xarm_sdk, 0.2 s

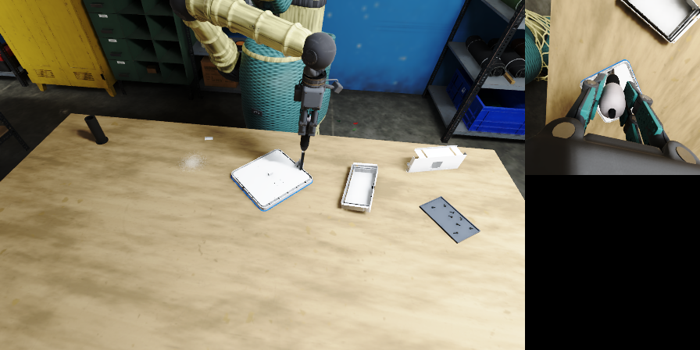R 463 365 210, 0 -1 -100, 90 44 -1, 33. Base. Camera 1134 634 750, -57 -37 -73, -54 84 -1
arm.set_servo_cartesian([463.5, 365.5, 210.5, -179.6, 0.6, 116.4])
arm.set_gripper_position(248)
base.move(0.0, 0.0, 0.0)

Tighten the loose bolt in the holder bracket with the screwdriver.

arm.set_servo_cartesian([463.6, 365.2, 208.0, -179.4, 0.9, 116.4])
arm.set_gripper_position(3)
